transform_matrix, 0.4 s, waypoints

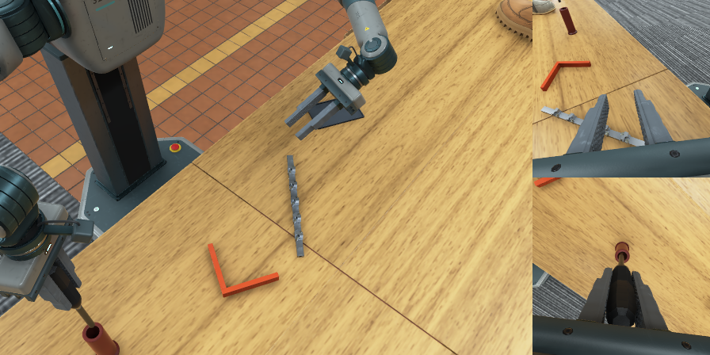R 601 -523 286, 0 0 -100, 51 -86 0, 28. L 587 103 160, -30 -80 -53, -94 34 2, 39. Base. Camera 1058 -569 1020, -39 47 -79, 76 65 0
right matrix: 0.861 0.508 -0.001 0.601 0.508 -0.861 0.000 -0.523 -0.001 -0.001 -1.000 0.286; gripper: 0.028
left matrix: -0.165 -0.941 -0.295 0.587 -0.499 0.338 -0.798 0.103 0.851 0.015 -0.525 0.160; gripper: 0.039
base: 0.000 0.000 0.000

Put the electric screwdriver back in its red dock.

right matrix: 0.869 0.495 -0.002 0.600 0.495 -0.869 -0.006 -0.530 -0.005 0.005 -1.000 0.278; gripper: 0.019
left matrix: -0.166 -0.941 -0.295 0.587 -0.498 0.338 -0.799 0.103 0.851 0.015 -0.524 0.160
